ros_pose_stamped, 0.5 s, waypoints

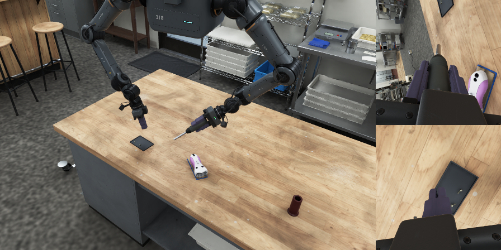R 119 -177 94, -2 27 -96, 91 41 9, 2. L 95 117 174, 51 -68 -52, -24 46 -85, 32. Base. Camera 1221 581 1077, -73 -33 -59, -42 91 2
right_pose: {position: {x: 0.1187, y: -0.1775, z: 0.0939}, orientation: {x: -0.531, y: -0.836, z: -0.109, w: 0.083}}
right_gripper: {position: 0.0016}
left_pose: {position: {x: 0.0953, y: 0.1173, z: 0.1737}, orientation: {x: -0.241, y: 0.837, z: -0.459, w: 0.174}}
left_gripper: {position: 0.0320}
base: {forward: 0.0000, left: 0.0000, turn_left: 0.000}

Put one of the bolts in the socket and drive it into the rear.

right_pose: {position: {x: 0.1238, y: -0.1530, z: 0.0989}, orientation: {x: -0.770, y: -0.614, z: -0.106, w: 0.137}}
right_gripper: {position: 0.0000}
left_pose: {position: {x: 0.0944, y: 0.1172, z: 0.1741}, orientation: {x: -0.243, y: 0.838, z: -0.458, w: 0.172}}
left_gripper: {position: 0.0220}
base: {forward: 0.0005, left: -0.0001, turn_left: 0.000}
